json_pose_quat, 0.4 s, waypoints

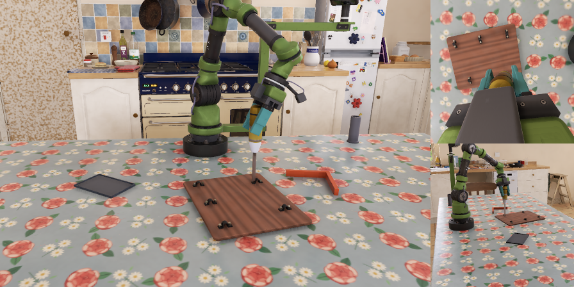R 340 107 179, 9 -44 -89, -98 -22 0, 41. Camera 1259 -83 433, -95 9 -31, 9 100 1
{"arm": {"position": [0.340, 0.107, 0.179], "rotation": [0.147, 0.760, -0.608, 0.180], "gripper": 0.041}}

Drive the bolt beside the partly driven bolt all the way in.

{"arm": {"position": [0.340, 0.107, 0.175], "rotation": [0.145, 0.759, -0.608, 0.181], "gripper": 0.031}}
